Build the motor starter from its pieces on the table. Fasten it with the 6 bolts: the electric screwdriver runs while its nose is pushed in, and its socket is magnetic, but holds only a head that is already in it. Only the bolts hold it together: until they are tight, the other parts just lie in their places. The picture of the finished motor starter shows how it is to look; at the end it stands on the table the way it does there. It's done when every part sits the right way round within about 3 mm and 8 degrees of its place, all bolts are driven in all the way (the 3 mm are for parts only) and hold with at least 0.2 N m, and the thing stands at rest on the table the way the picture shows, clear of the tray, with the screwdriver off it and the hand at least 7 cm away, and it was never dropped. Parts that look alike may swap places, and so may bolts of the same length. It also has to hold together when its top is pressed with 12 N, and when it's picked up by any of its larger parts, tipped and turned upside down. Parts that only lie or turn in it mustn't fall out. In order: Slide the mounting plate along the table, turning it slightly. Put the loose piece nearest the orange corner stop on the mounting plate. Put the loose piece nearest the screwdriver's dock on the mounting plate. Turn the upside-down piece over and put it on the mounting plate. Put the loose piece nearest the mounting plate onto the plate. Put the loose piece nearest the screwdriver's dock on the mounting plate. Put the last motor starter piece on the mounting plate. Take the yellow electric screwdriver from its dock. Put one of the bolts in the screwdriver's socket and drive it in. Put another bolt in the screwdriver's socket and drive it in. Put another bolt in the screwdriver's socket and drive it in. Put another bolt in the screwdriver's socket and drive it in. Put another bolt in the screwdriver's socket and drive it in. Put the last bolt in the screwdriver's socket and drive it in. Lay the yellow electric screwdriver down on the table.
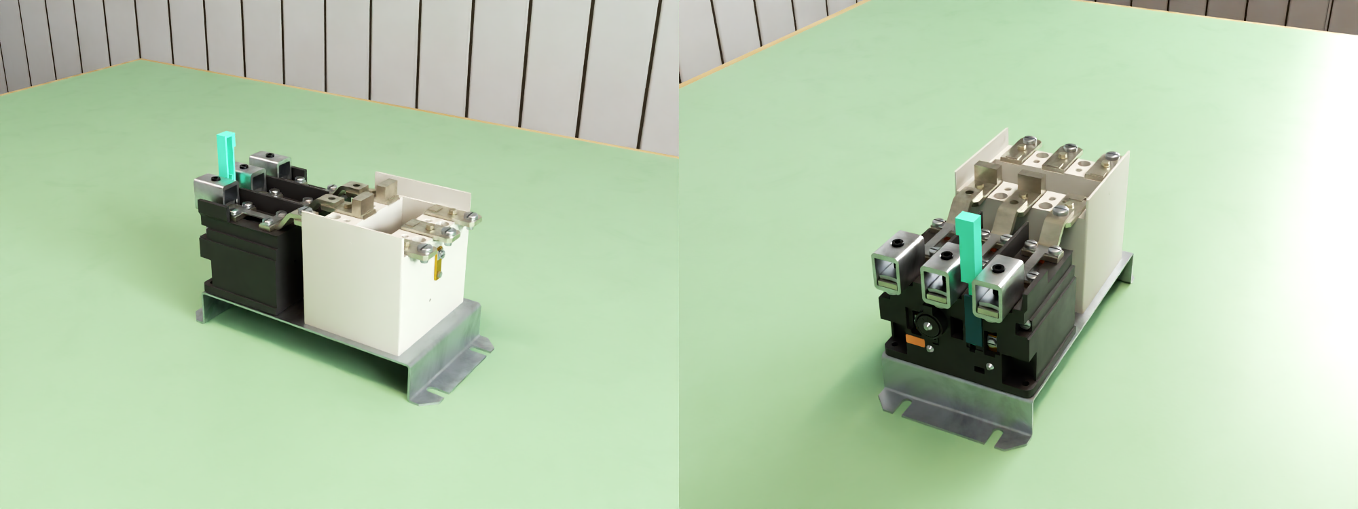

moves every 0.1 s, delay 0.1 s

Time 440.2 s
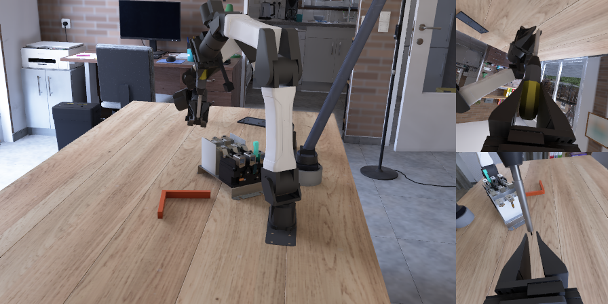C520 R478607628496541409402480496018 L481570612471554579410513458030

R503506520505499498500 L509455486508502505500
R501509529507501499500 L513454480504501506500
R500510540512503504500 L520455472500501506500
R496510555519505511500 L531457463496502505500
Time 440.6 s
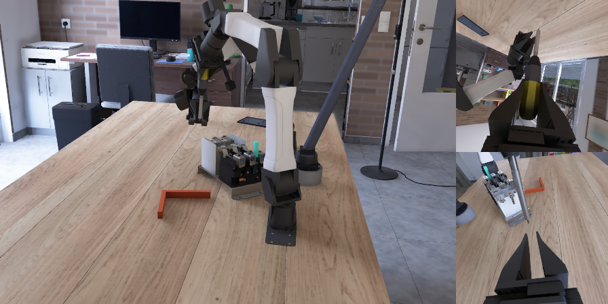C520 R478608634494544411402480497018 L483569609473558577410513458030

R495511566525507515500 L540460455493503504500
R498515573528508514500 L549464449491504503500
R502517576530509512500 L549466448491505503500
R505519577531509509500 L542468453493504504500
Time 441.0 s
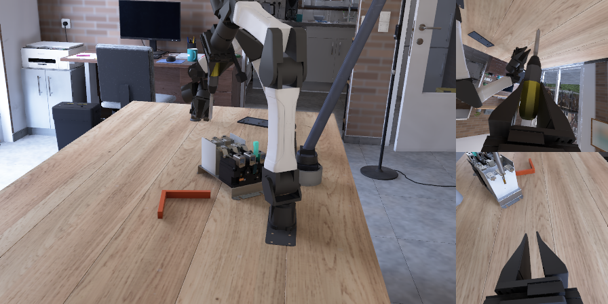C520 R478612653481558421404474504018 L494564598477567571409510461030

R509520578531510506500 L531474463
R513519579531510504500 L519489479499500503500
R517516581532510502500 L509500491501499503500
R521514582531510500500 L503506499501498502500
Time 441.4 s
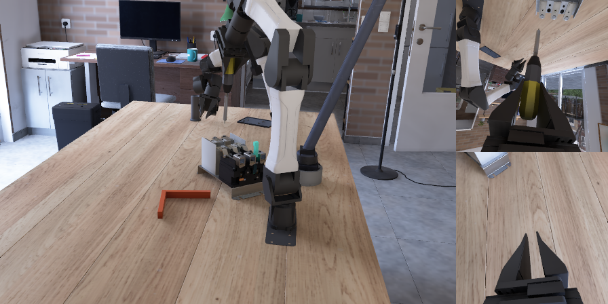C520 R481617671473572436404472510018 L502562591479571567407507463030

R525513582531510498500 L499508502501498502500
R529512580530511497500 L497500506
R534511578529511495500 L497493508
R539509575529511493500
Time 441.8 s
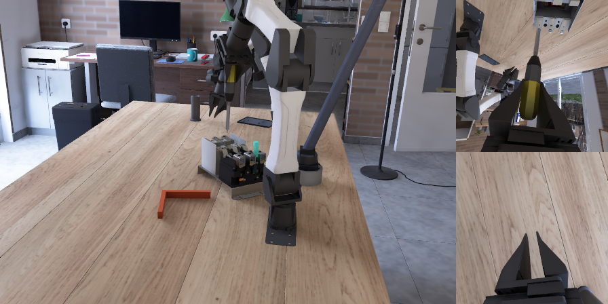C520 R489622691469585457405474517018 L503568589481576562408507462030

R544508573528511492500 L496486509
R548506571527512490500 L496483509509499505500
R553503569526512489500
R557501566525513487500
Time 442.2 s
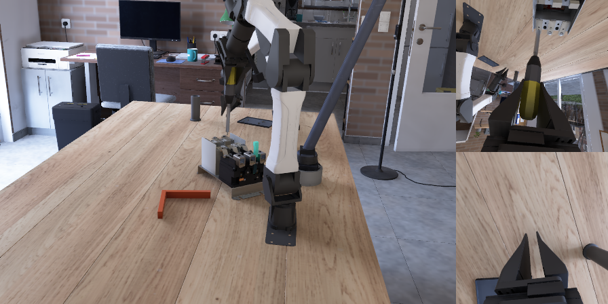C520 R503625712473594480406478526018 L503570589481577561408507462030

R561498562524513486500
R563497558523513485500
R565494555522513485503
R566492551521514485500
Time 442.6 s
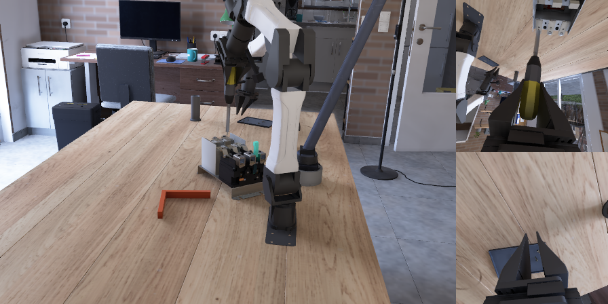C520 R520627726483599498409485537021 L503570589481577561408507462030

R564497544517513485496
R558515529509511485500
R546528515502508487500
R530532505
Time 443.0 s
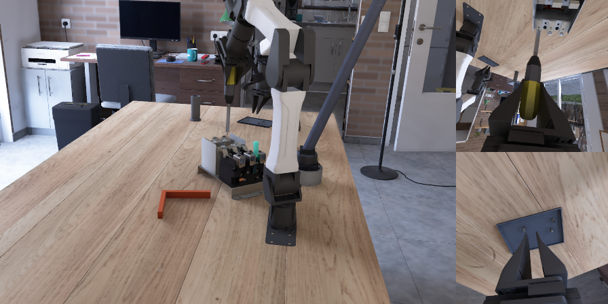C520 R535627735494599509413491548017 L503570589481577561408507462030

R518532497497501493500
R510527496497500495500
R507518500
hold
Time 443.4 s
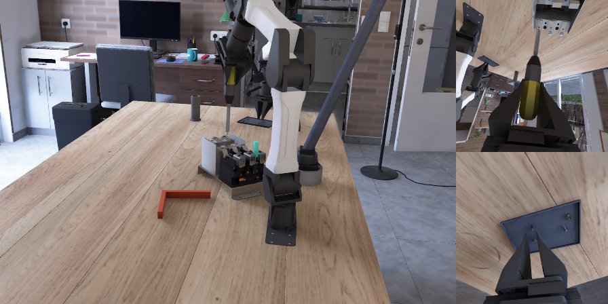C520 R540634734499600506414497550017 L503570589481577561408507462030

R504508503501499498500 L496483508508499504500
R501501502501500500500 L496486509507500503500
R499496502501500500500 L496487509
R499495502 L496487509506500502500
R499495502502500500500
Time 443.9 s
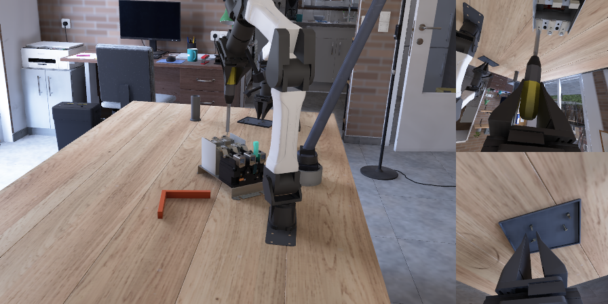C520 R539634734499600507414496550017 L503570589481577561408507462030

hold
hold
hold
hold
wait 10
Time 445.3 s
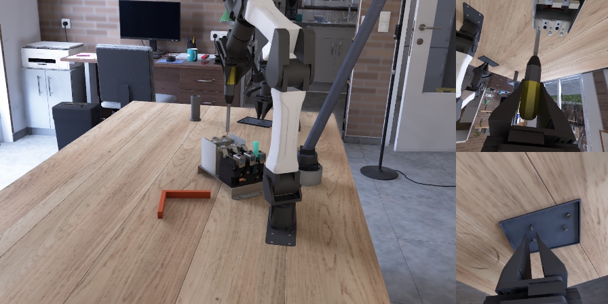C520 R539634734499600507414496550017 L503570589481577561408507462030

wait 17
R501496502
hold
hold
hold
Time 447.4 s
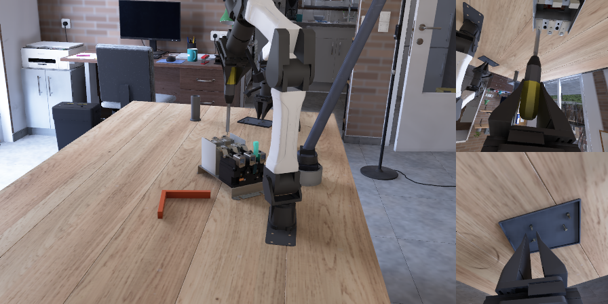C520 R539634734499600507414496550017 L503570589481577561408507462030

hold
hold
L496485510507500503500
L495481513510499504500
L495479514511499504500
L496481510509500504500
L497484507508500503500
L497484506
L497484506507500503500
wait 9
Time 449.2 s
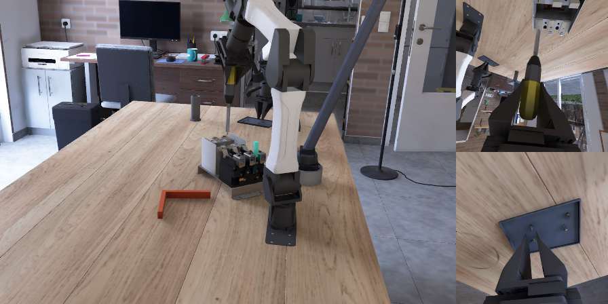C520 R539634734499600507414496550017 L503570589481577561408507462030

hold
hold
hold
hold
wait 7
